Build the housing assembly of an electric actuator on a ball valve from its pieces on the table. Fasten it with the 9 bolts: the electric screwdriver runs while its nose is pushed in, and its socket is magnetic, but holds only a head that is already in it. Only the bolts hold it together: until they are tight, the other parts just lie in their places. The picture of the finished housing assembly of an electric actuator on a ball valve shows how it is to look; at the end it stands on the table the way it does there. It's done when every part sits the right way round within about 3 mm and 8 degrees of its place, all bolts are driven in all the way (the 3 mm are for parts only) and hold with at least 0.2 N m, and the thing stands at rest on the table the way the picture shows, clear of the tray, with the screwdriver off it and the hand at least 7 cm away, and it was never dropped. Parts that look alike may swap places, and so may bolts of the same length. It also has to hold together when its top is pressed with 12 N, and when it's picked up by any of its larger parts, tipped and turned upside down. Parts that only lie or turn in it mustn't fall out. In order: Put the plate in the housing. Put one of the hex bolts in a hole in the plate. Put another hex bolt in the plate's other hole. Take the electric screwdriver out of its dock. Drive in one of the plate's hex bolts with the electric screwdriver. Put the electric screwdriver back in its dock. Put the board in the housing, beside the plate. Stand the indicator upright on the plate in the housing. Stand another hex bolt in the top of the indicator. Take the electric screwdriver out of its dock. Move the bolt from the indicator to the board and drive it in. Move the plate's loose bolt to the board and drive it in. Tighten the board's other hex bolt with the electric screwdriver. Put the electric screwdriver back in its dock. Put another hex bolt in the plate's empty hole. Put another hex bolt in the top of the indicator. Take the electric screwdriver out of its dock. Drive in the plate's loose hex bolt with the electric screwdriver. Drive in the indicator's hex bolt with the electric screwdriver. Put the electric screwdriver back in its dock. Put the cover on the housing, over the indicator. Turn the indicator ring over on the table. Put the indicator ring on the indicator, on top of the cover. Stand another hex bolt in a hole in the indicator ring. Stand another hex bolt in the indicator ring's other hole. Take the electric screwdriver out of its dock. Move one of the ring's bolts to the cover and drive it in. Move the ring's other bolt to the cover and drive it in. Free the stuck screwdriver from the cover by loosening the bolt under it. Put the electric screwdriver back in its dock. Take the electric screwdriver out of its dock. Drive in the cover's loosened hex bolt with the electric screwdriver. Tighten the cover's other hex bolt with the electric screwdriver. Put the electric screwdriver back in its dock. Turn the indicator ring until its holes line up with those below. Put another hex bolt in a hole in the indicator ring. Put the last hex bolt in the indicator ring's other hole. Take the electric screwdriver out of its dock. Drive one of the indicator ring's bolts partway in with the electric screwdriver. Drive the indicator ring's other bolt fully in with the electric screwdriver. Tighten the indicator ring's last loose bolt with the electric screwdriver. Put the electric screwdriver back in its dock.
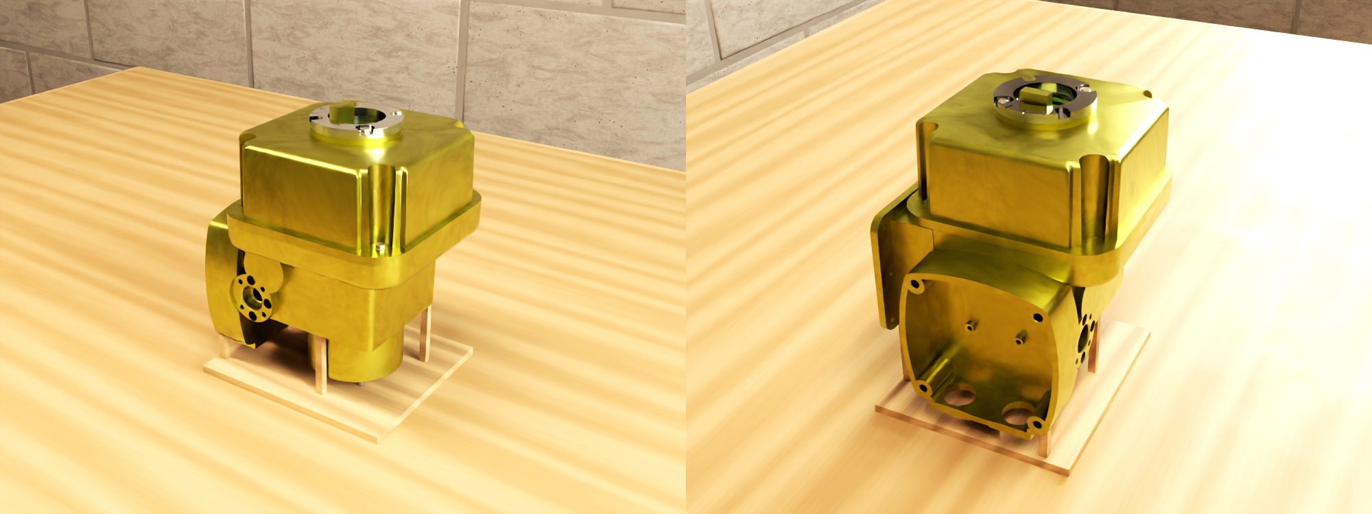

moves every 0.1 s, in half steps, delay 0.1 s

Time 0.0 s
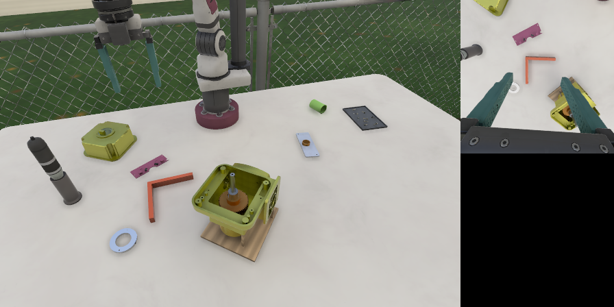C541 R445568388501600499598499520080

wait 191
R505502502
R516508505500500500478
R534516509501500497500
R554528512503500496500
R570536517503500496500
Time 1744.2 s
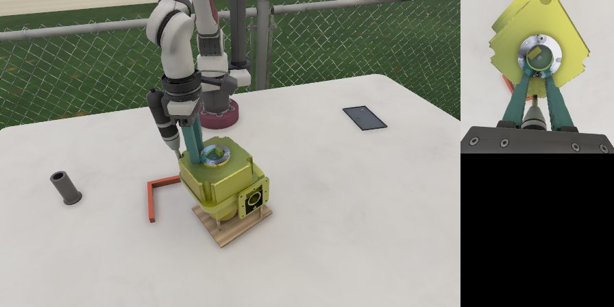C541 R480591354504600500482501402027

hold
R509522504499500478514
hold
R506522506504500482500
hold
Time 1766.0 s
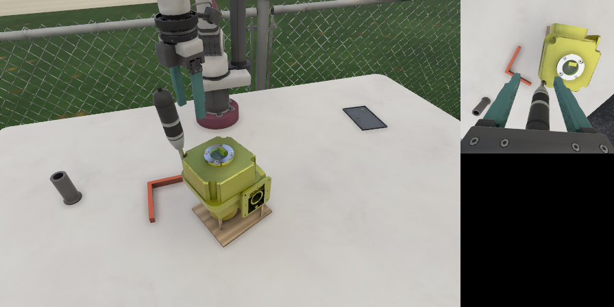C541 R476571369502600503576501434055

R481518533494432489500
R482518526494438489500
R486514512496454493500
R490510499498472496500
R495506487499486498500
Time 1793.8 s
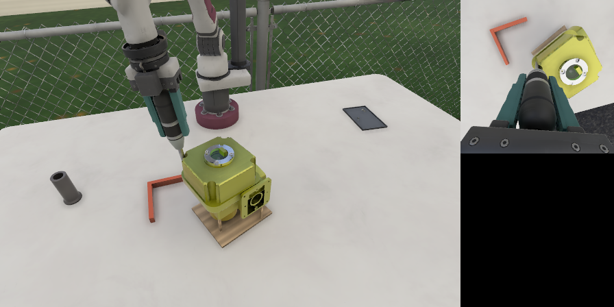C541 R469578356510600500599490486036

hold
hold
hold
hold
hold
hold
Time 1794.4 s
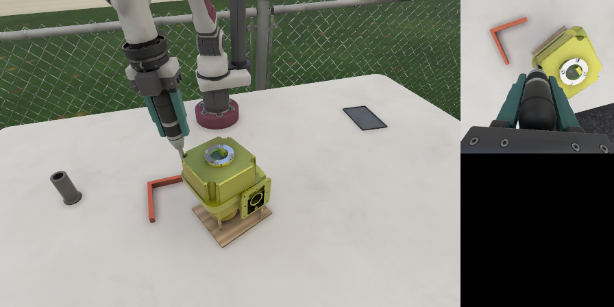C541 R469578356510600501599490486036

hold
R500500500498500501520
hold
hold
hold
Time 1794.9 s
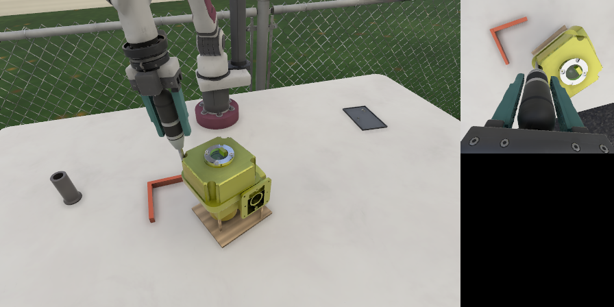C541 R469578356509600500599491486056

hold
hold
hold
hold
hold
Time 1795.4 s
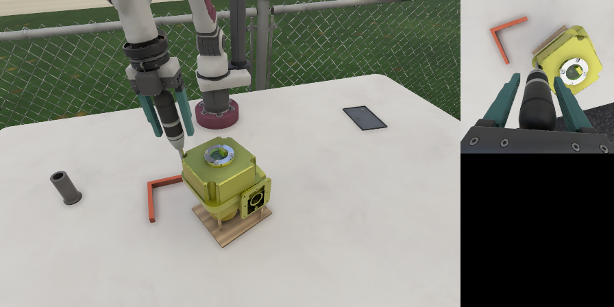C541 R469578356509600500599491486056

hold
hold
hold
hold
hold
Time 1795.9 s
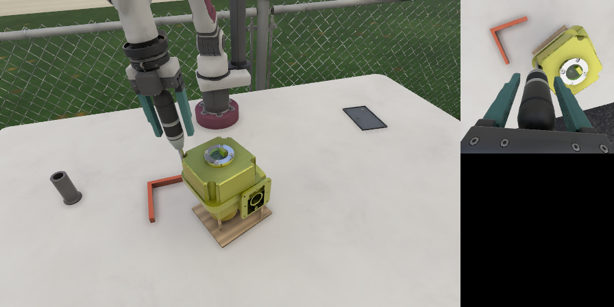C541 R469578356509600500599491486056

hold
hold
R501500502
R501500506
R502498512
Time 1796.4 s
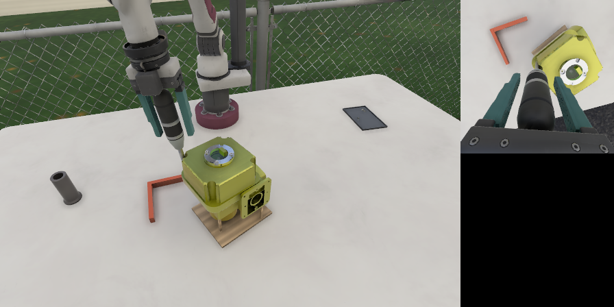C541 R470578357509600500599491486056

R502496517
R503496523
R503496526
R503496526
R503496526
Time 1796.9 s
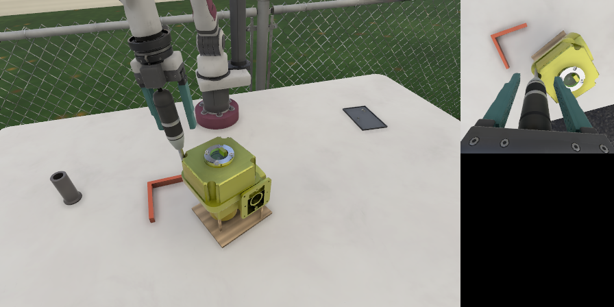C541 R470577362509600499599491486056

R504494528
R504492528503502501500
R503492523503508501500
R506490515504514503462
R507486505505528504500
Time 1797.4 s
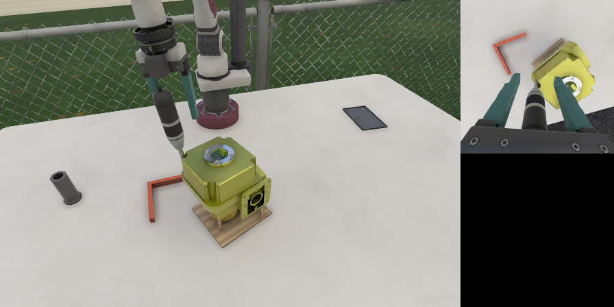C541 R471575368508600500598492481056

R509484495507544508500
R512482484506558511500
R514484479505566513500
R516490475503570514500
R517496473501572515500
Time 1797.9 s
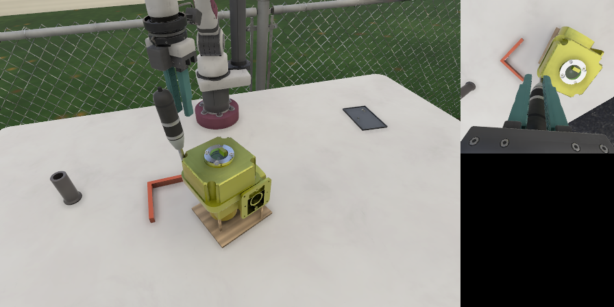C541 R474571365499600504576503435018

R517502473497572515500
R516508475494572515500
R517514477492570515500
R519520476491570516500
R519524476490566515500
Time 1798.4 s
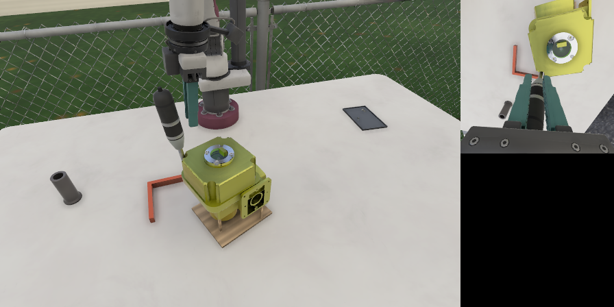C541 R479574358487599505520508402018

R515528478489558513500
R509528484489544508500
R503526489492530507500
R498526496495516503500
R494526501
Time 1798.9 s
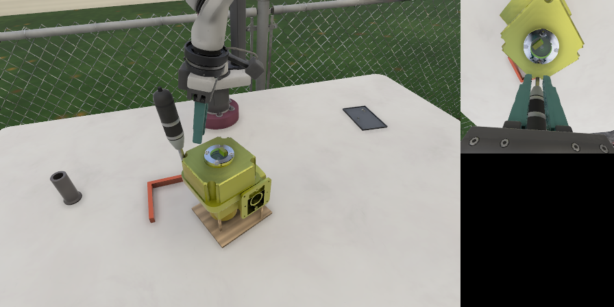C541 R481581355480598504483501401018

R492524502
R494520501500500500500
R496512500
R497508499
hold
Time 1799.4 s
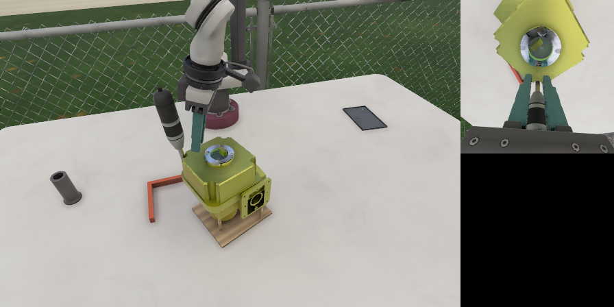C541 R480585355480598504483501401018

hold
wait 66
R500502500499500498500
R500506500500500496500
R501510497499500494500
R503512496498500492500
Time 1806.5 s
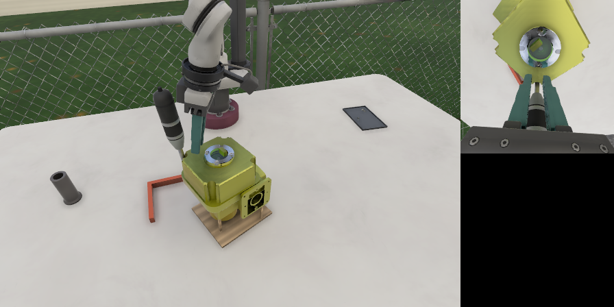C541 R480587355483598504483501401018

R503512496498498492500
R501512497498498492500
R499510498
R499506498
R500506500
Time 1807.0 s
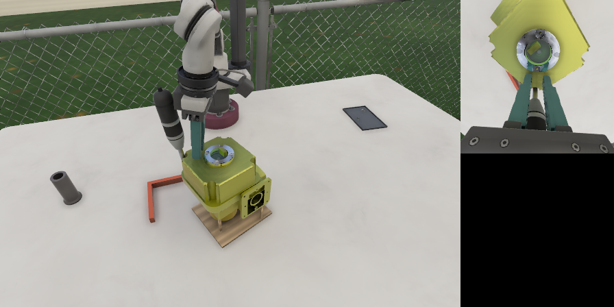C541 R480589354488599502484500401018

R500506500
R500506500
R500506500502500499500
R499506503
hold
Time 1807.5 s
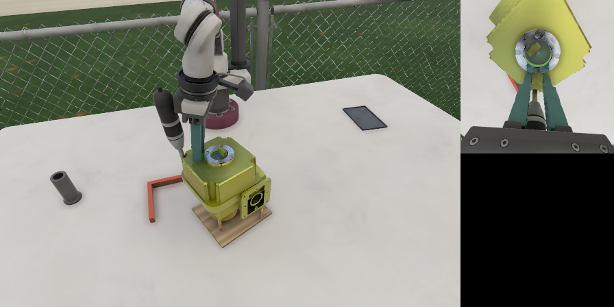C541 R480591354488599503484501401018

hold
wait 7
R499502498
hold
R502502499
hold
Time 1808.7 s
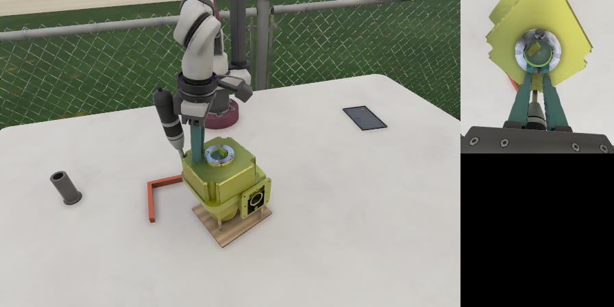C541 R480591354488599503484501401018

R500502500
hold
hold
hold
hold
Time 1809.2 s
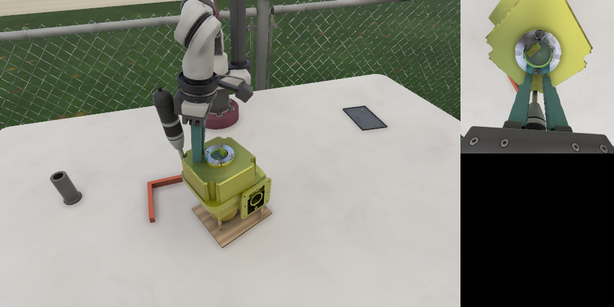C541 R480591354488599503484501401018

hold
hold
hold
hold
hold
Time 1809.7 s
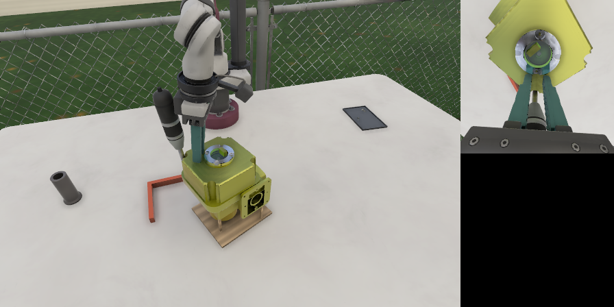C541 R480591354488599503484501401018

hold
hold
hold
hold
R500502500
